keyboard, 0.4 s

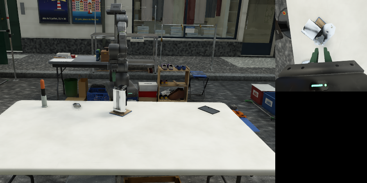R -166 490 1789, 0 100 0, 23 0 -97, 18. Base. Camera 1518, 1 31 95, 100 -2 0

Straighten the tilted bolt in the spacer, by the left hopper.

> d7 f20 s1 q4
